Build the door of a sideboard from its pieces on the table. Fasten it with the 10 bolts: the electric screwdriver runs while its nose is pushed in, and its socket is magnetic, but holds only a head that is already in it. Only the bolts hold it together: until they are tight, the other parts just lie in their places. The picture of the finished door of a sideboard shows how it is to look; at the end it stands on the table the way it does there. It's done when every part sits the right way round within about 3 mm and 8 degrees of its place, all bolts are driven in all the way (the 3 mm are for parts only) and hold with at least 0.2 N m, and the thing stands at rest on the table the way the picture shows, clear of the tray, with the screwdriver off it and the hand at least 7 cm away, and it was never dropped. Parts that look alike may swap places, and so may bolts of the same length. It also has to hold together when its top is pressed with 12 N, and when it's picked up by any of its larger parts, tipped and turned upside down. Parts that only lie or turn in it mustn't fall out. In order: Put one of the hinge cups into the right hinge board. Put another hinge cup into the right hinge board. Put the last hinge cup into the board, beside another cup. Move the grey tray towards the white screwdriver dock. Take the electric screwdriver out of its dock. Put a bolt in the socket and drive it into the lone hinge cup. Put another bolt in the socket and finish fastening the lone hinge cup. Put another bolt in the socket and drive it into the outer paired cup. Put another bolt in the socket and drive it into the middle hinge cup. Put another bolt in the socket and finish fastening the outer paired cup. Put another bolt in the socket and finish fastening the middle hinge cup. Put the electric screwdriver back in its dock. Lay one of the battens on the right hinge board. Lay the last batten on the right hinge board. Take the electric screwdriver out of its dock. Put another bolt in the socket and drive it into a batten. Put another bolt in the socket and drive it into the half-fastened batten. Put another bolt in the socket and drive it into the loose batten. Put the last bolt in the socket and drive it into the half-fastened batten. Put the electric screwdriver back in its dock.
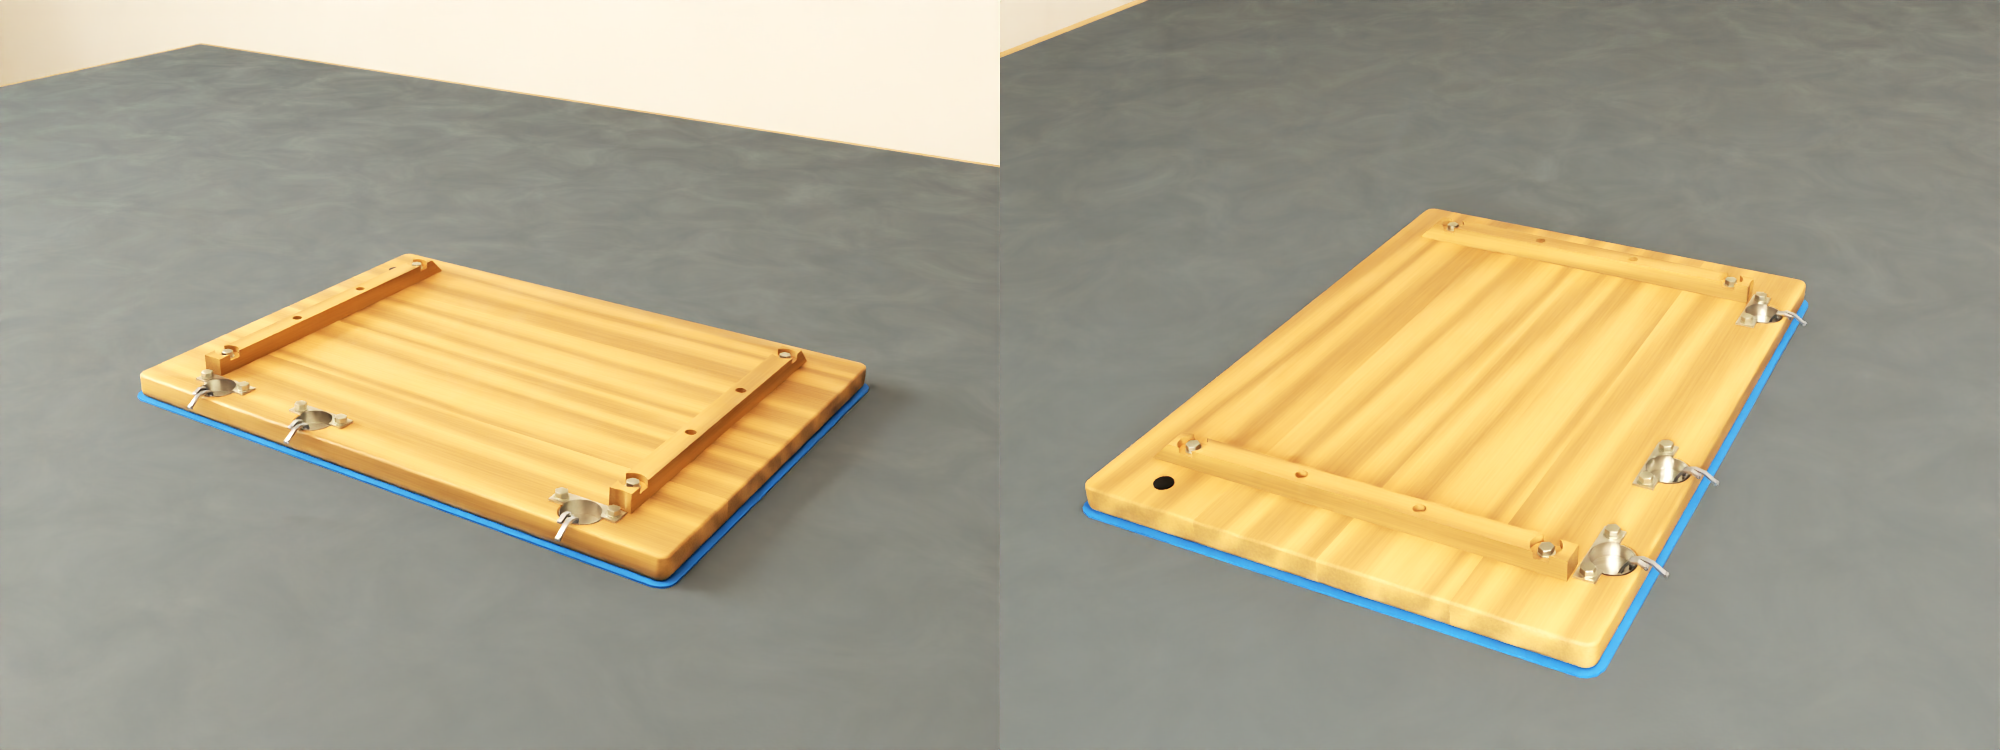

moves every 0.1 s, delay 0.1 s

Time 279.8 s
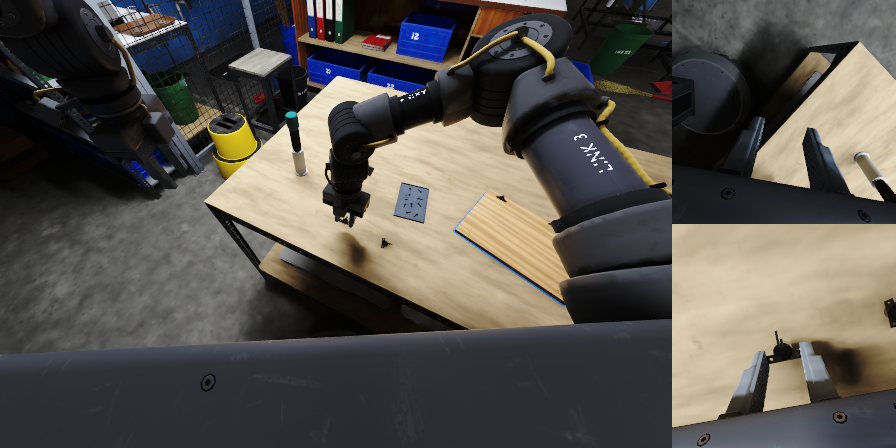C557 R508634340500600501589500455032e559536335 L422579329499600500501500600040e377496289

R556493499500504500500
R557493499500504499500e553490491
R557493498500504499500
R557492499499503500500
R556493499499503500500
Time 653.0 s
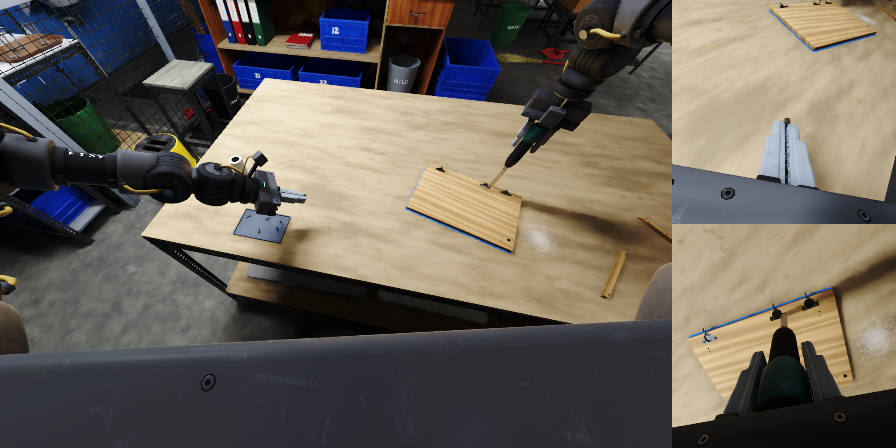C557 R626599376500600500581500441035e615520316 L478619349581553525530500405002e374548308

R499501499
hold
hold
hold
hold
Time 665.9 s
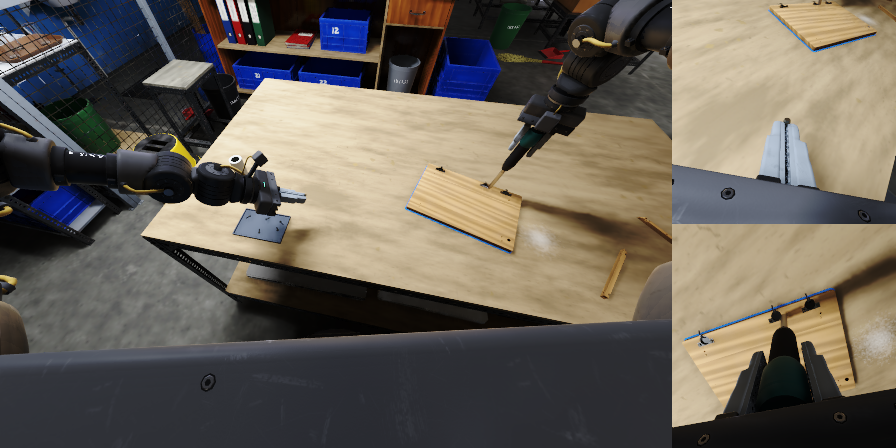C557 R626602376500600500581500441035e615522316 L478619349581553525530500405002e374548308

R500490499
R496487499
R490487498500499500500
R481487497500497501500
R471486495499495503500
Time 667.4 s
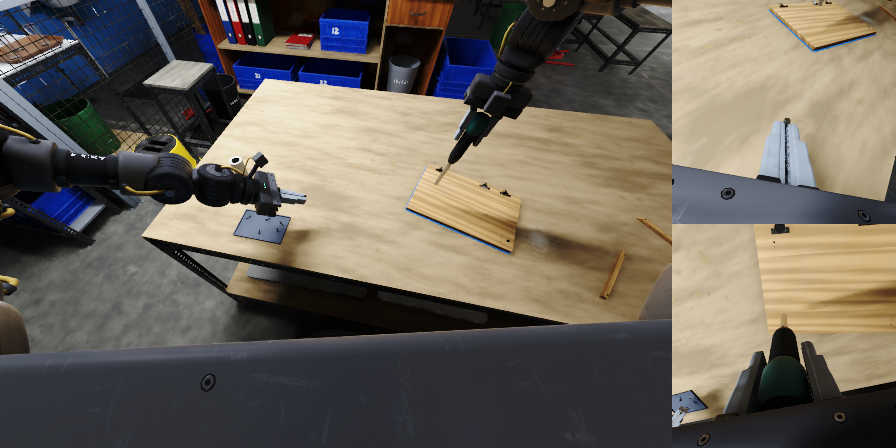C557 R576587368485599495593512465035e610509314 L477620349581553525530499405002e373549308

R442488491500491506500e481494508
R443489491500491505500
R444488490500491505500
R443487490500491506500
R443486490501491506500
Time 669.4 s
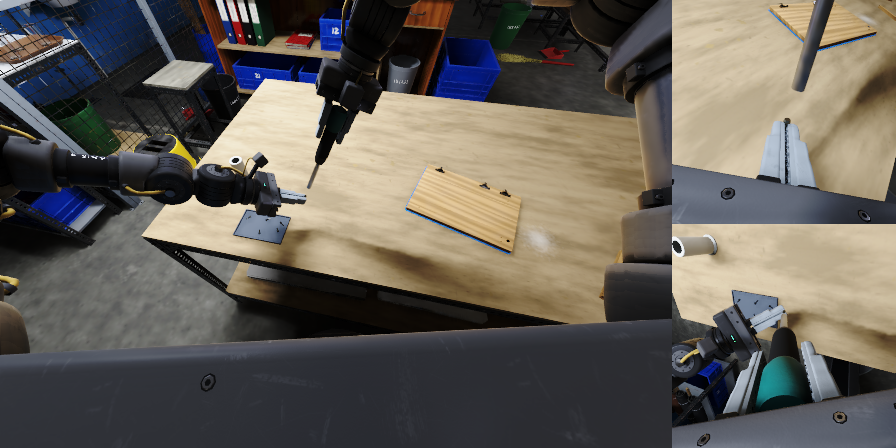C557 R495576354463592488592538507035e573508326 L478620349581553525530499405002e374549308

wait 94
R500501499
R499504499
R497508499
R494512499
R494514498
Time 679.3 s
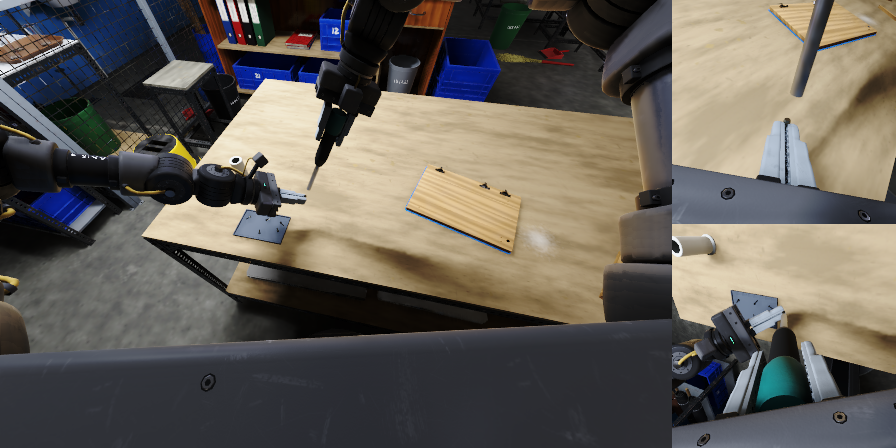C557 R494577354463592488592538507035e573509327 L477620349581553525530499405002e374549308

R496511498
R498506499
R499504499
R499503499
hold
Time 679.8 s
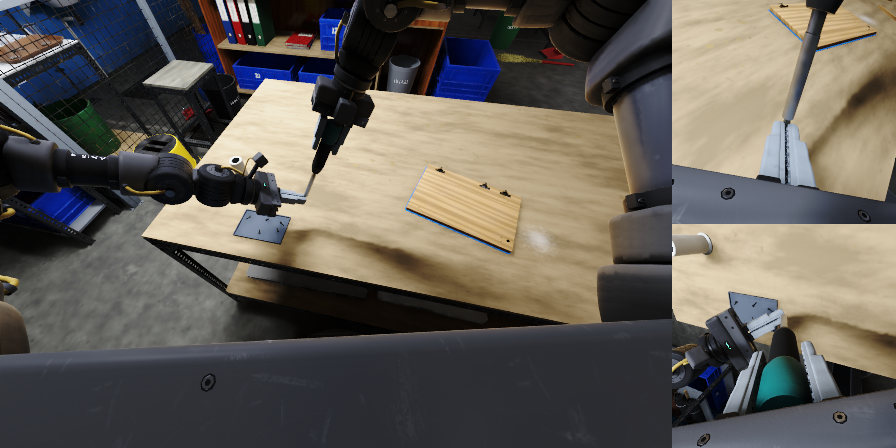C557 R492583354463592488592538507035e572512328 L477620349581553525530499405002e374549308

R500500499
hold
hold
R499500499
hold
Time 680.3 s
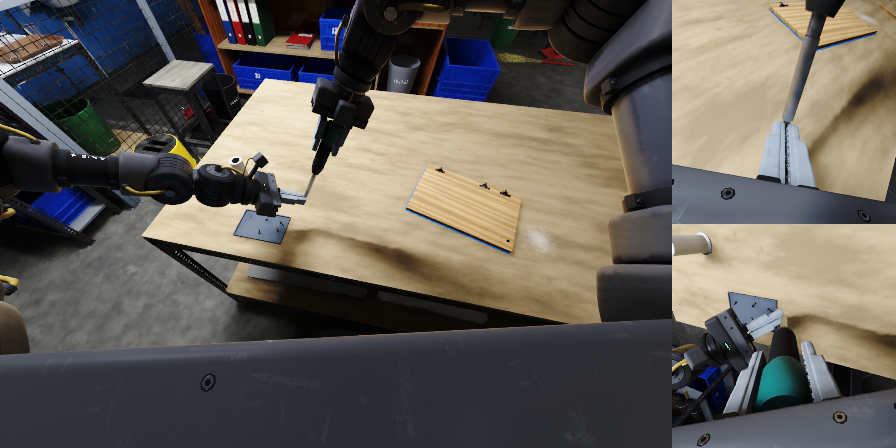C557 R492583354463592488592538507035e572513328 L477620349581553525530499405002e374549308

R499500500
R500499500502494501500
R501499500506484503500
R501499499510477503500
R500499499511475503500
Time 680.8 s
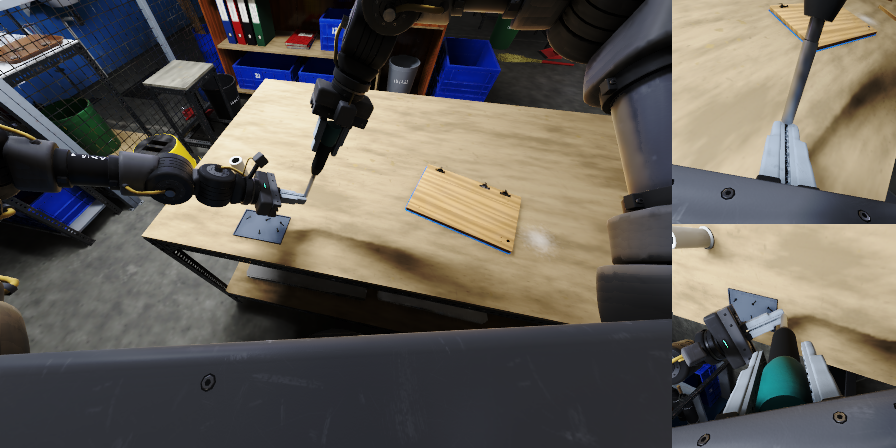C557 R492583354463592487590539517035e572512328 L478620349581553525530500405002e374549308

R500499499510475503500e497490496
R500498500510474503500
R500498500510474503500
R500499500510475503500
R501499500510475503500
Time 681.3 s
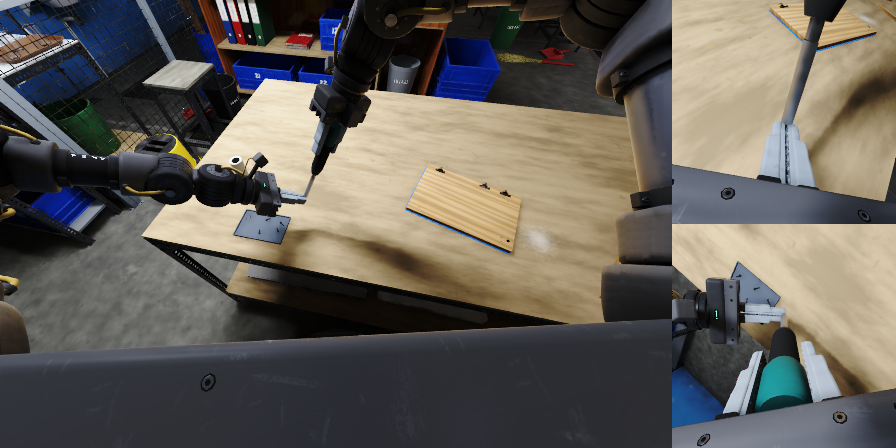C557 R492583354463592487568536564035e571508326 L478620349581553525530500405001e374549308

R501499499510475503500
R500499499511475503500
R500499499510475503500
R500498500510474503500
R500499500510475503500
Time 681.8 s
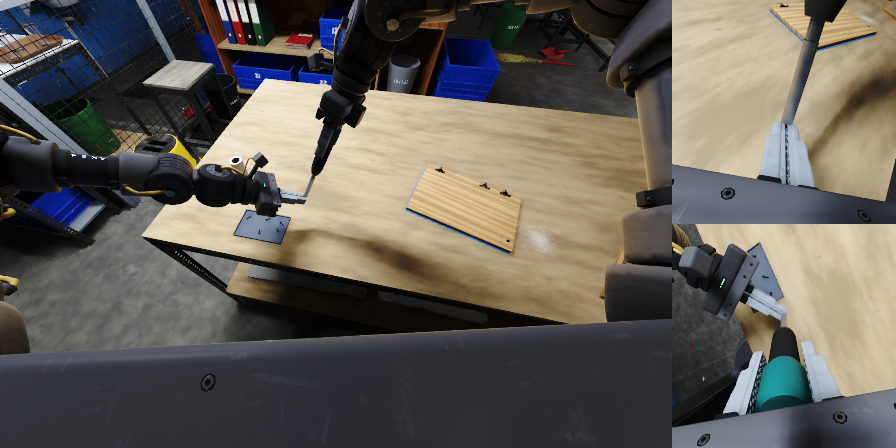C557 R492583354463592488531525592035e570505325 L478620349581553525530500405001e374549308

R501499500508481502500
R501499500504490501500
hold
hold
hold
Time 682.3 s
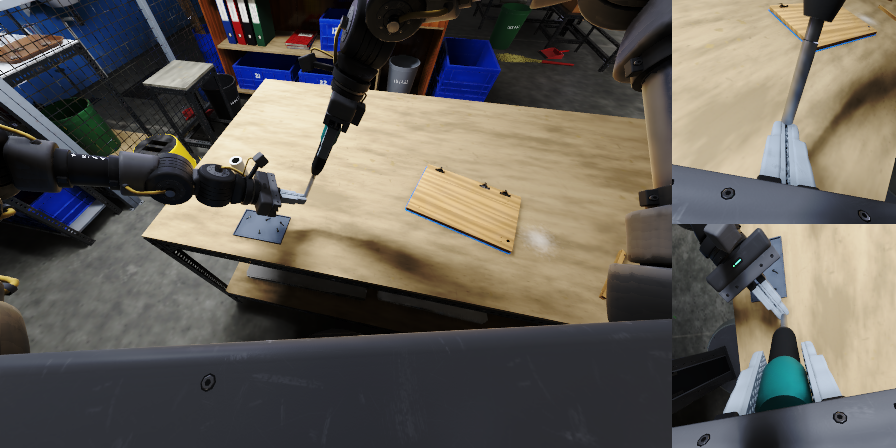C557 R492583354463592488509517598035e569504324 L478620349581553525530500405001e374549308

hold
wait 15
L500500499500500500514
L500500499500500500509
hold
hold
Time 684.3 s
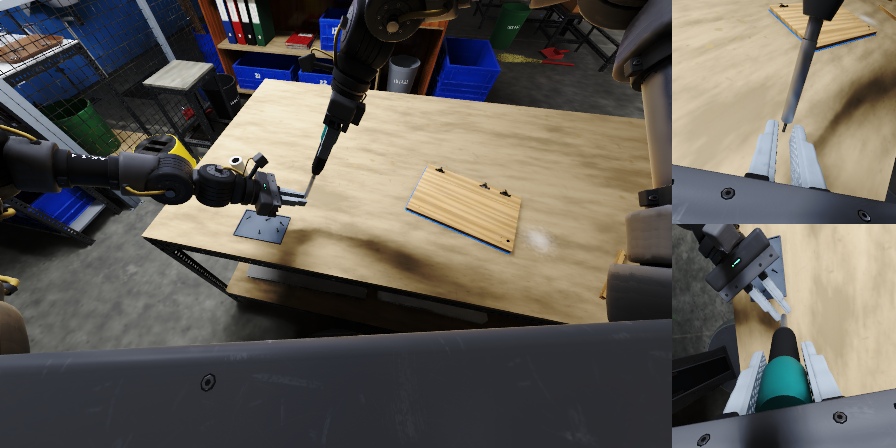C557 R492583354464592488509517598035e569504324 L478620349581553525530499405014e374549308

L500499500
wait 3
R500498499
R501497499 L498499499
R502495500 L496497498
R503492500 L494495497
R505491501500501500500 L493495497501501501500
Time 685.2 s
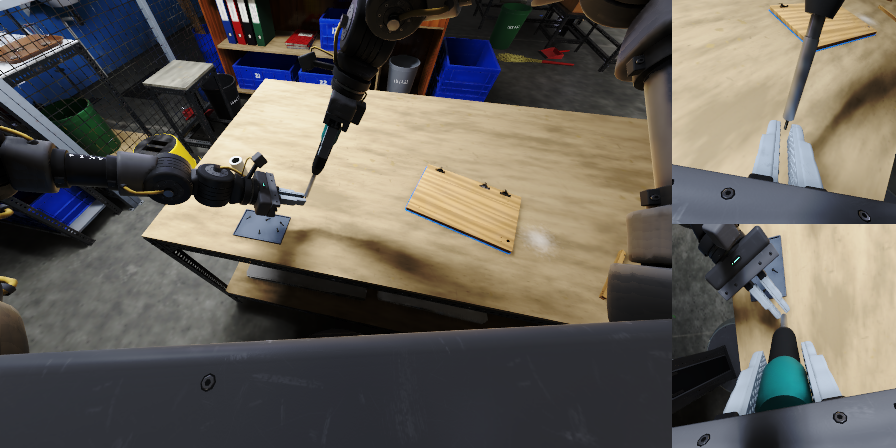C557 R492582354464592488509517598035e570503324 L476619349581553525530499405009e372548307

R510490501499503500500 L491498496503503505500e493497494
R518492502498506499500 L489501495505507511500e496493496
R528494504497510497500e518493494 L486505494509513519500
R538497505496514496500 L484509493512519527500e514470510
R547500506495518495500 L482513492514526534500e525467517
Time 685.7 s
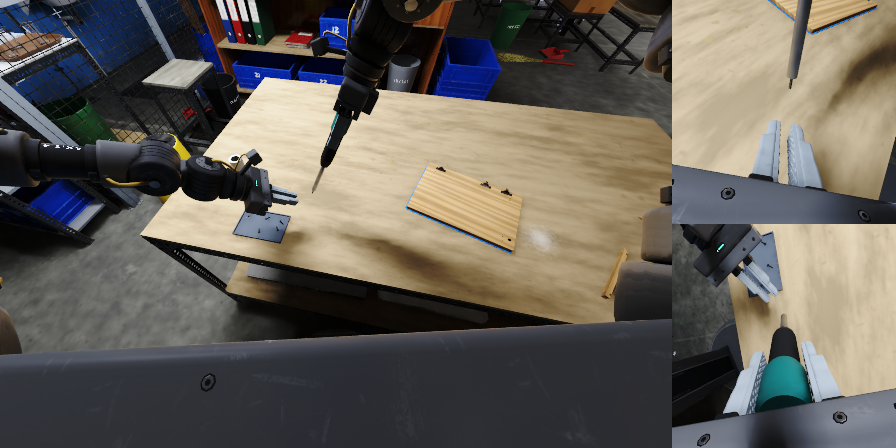C557 R501578355465593489520519596035e577500321 L471619346573565521517513402009e373540307

R554504507494521494500 L479518490513531538500
R555503508493522493500 L478517491511536539500e546468525
R555504507494522493500 L477518491507537538500
R554504506494522494500 L479518492503537535500
R554503506495522494500 L481517493500533530500e554490523
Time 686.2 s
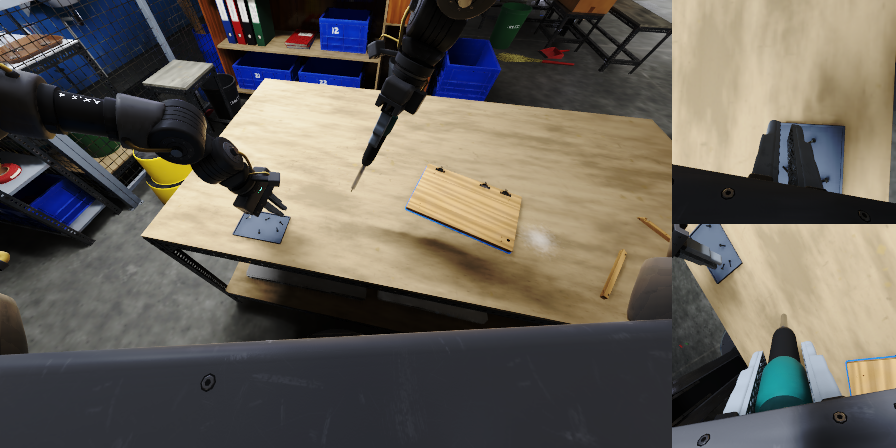C557 R525580358471595490552524582035e589500318 L461627342534594508456524413009e389528316

R556504506495523494500 L485516494499527523500
R555504506496523493500 L489515495498519516500
R553504506496523494500 L494511497499510509500
R553503506496523494500e523508492 L498507498499504504500
R555503506496523494500
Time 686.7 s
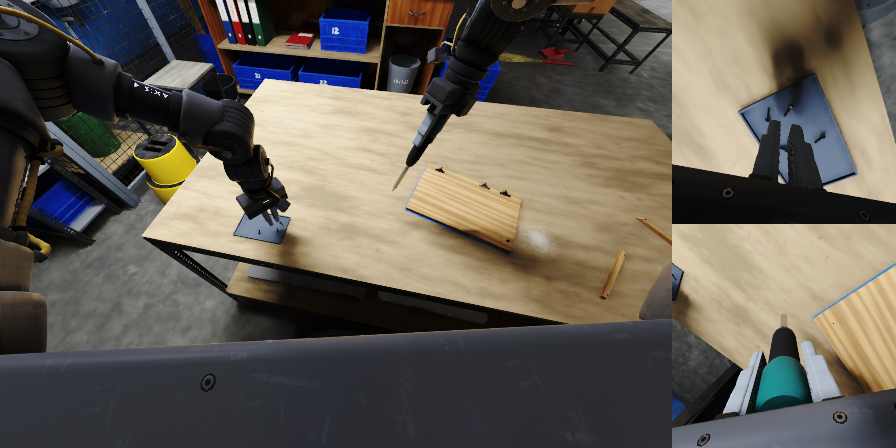C557 R555583362478597493584522550035e606503313 L454635340500600500421501439009e409527324

R555503506497523494500
R555502507497523494500 L500500500
R554502506498523494500
R554502506498524494500
R554503506498524495500
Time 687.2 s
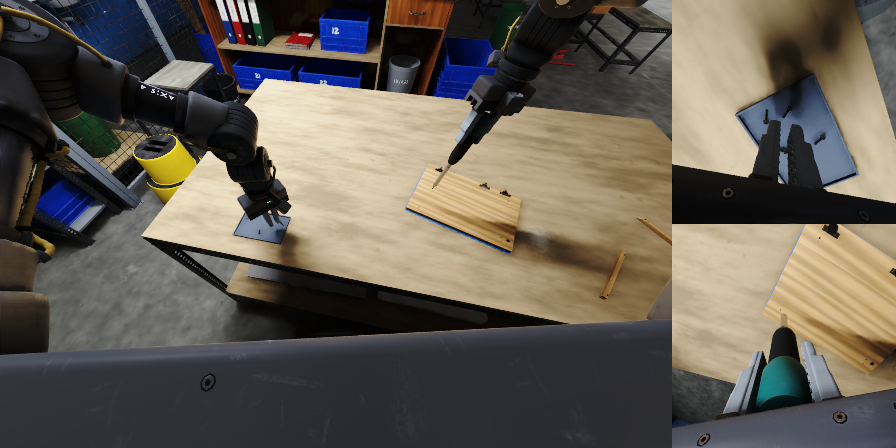C557 R580585365485599495598516515035e613506310 L454635340500600500420500440009e409527324

R554503506498523495500
R554504506499523494500
R554503507500523494500
R555503507500524495500
R554503506500524495500
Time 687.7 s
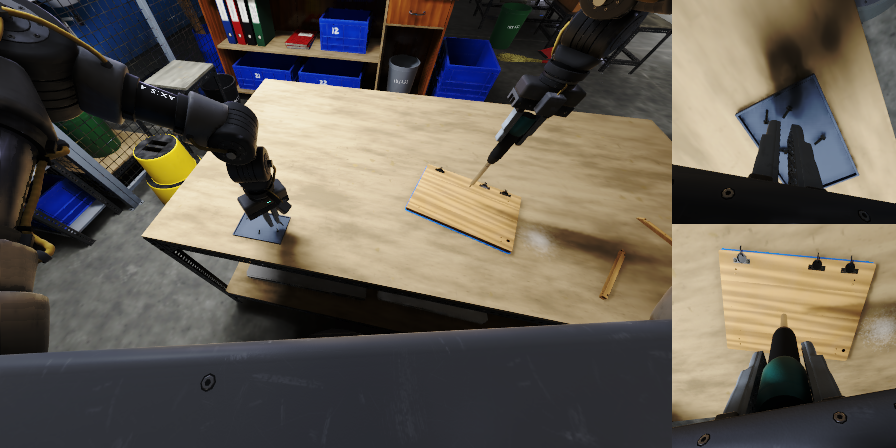C557 R607587368492600497596507474035e618509308 L454635340500600500420500440009e409527324

R551504506500522495500e499507505
R544506506500519496500
R534508506501515496500
R523510504501510497500
R513511502501506498500
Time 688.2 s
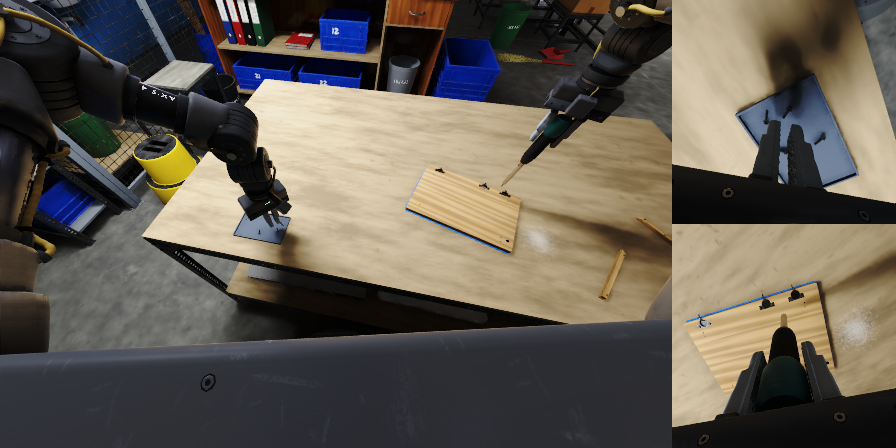C557 R632591371499600499580501440035e619516311 L454636340500600500420500440009e409527324

R505509501
R501507500500501500500
R499504500
hold
hold
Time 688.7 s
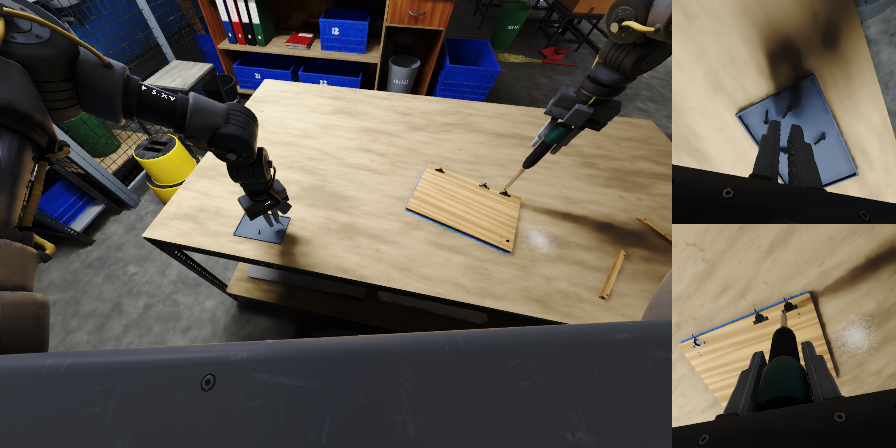C557 R634596371499600500578500437035e619518311 L454636340500600500420500440009e409527324

R500499499
hold
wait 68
L500501499
R500501500 L500503499
R500504501 L501506498
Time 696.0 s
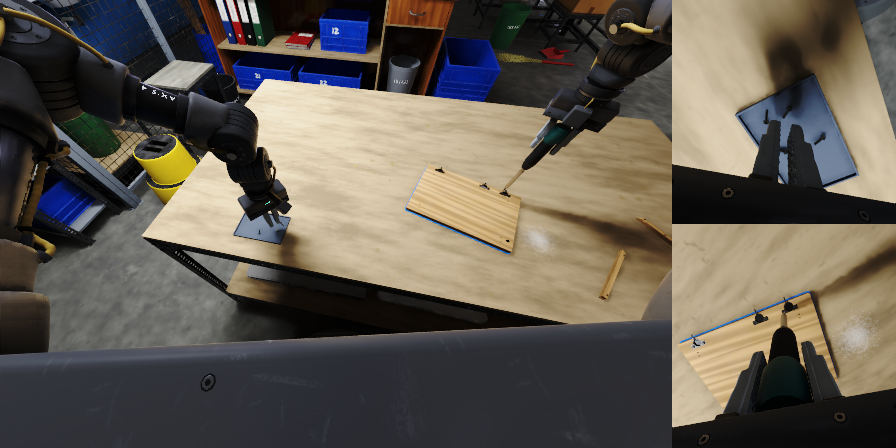C557 R635596371499600500578500437035e620518311 L454636340500600500420500440009e409528324

R500507501 L501509498
R500507500 L501511499
R500505499 L500510499500499501500
R500504499 L500508499
R500503499 L500506499
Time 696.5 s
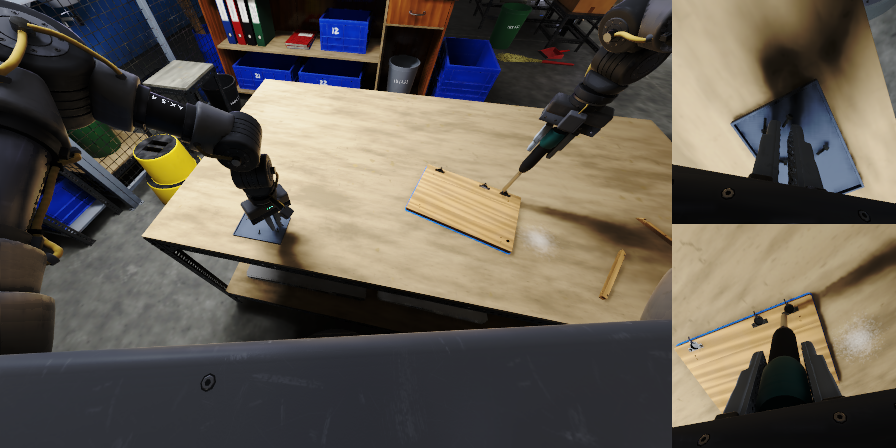C557 R635599371499600499578500438035e620520311 L455640339500600500420499439009e410531325

R500502499 L500506500
R499500500 L499505500
hold
L499502499
hold
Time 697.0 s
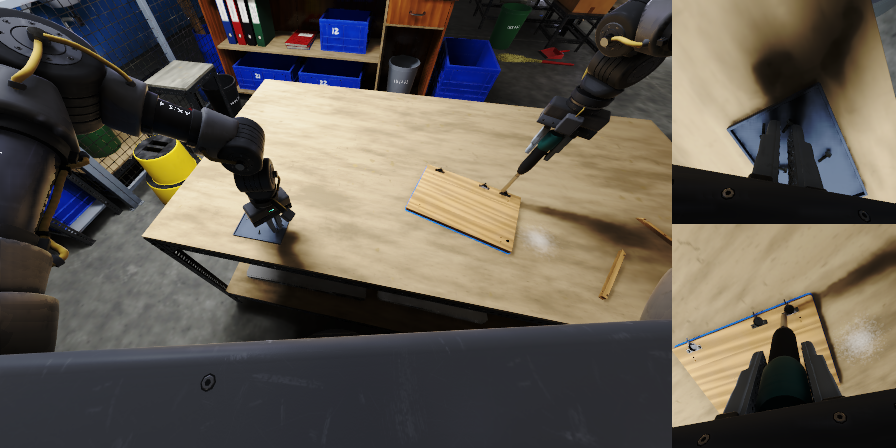C557 R635601371499600500578500437035e620521312 L455643339499600500421499439009e411533325

hold
hold
hold
L499502499500500500500
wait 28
L499502499500500500490
R500500500
R500501500
R500502500
R499502500
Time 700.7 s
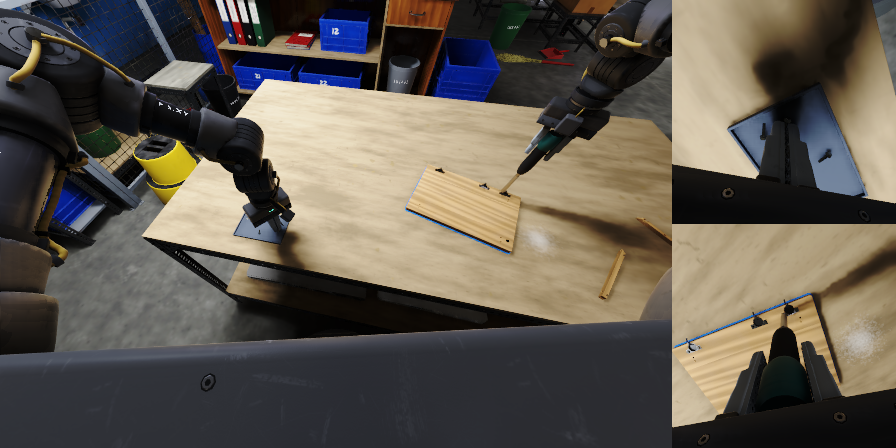C557 R635601371499600500578500437035e620521312 L455643339500600500421500439001e410533325

R499503500
R499504500
R500505500
R500506500
hold
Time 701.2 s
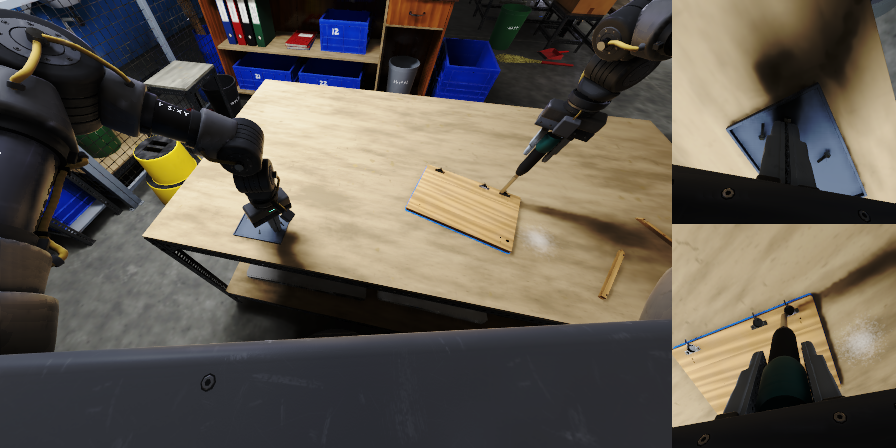C557 R635602372500600500578500437035e621522312 L455643339500600500421500439001e410533326

hold
R500504500
hold
hold
hold
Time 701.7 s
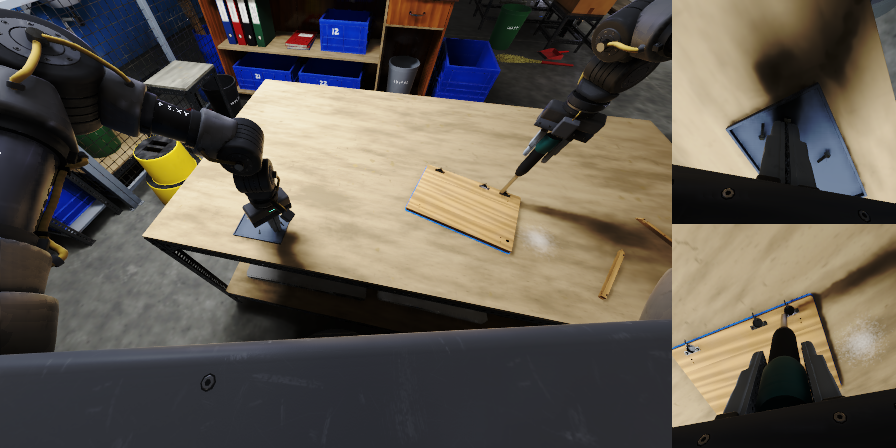C557 R635603372500600500578500437035e621522312 L455643339500600500421500439002e411533326

hold
hold
hold
hold
hold
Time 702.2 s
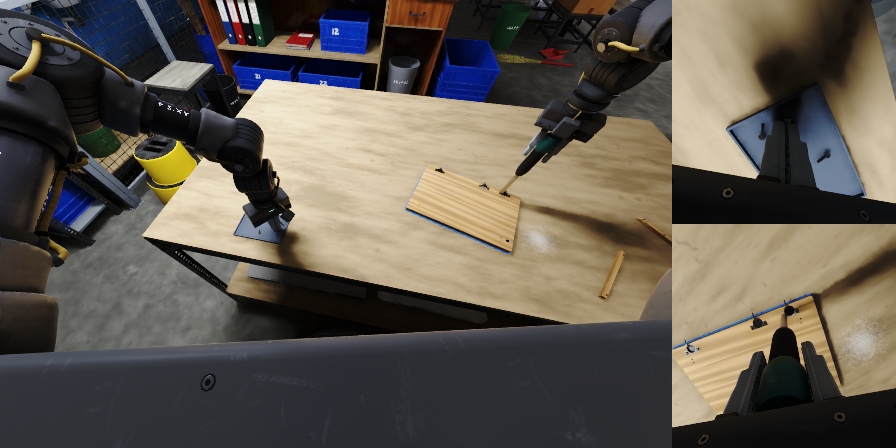C557 R635603372500600500578500437035e621522312 L455643339500600500421500439002e410533326

hold
L500500500
R500504500 L500498500
R500504500 L500495500
L500492501
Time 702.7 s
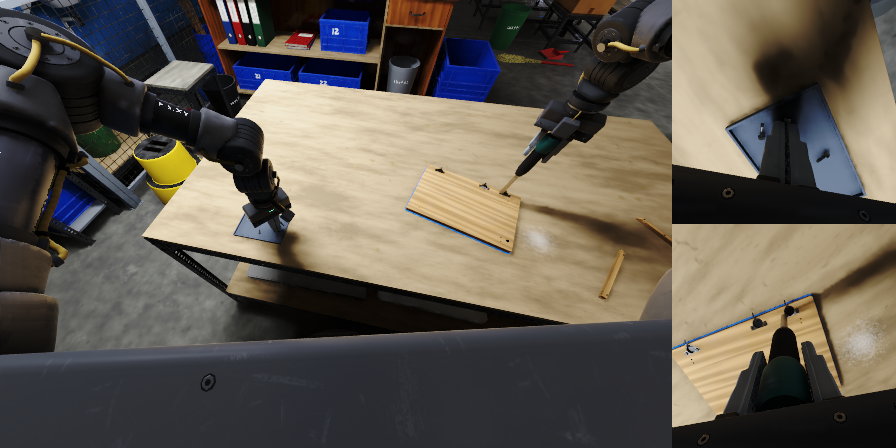C557 R635603372500600500578500437035e621522312 L455642339500600500421500439002e411533326

L503489502501497497500
R500504500 L506486503501492493500
L511484505502482485500
L516483507501474478500
R500504499 L522481509499467470500
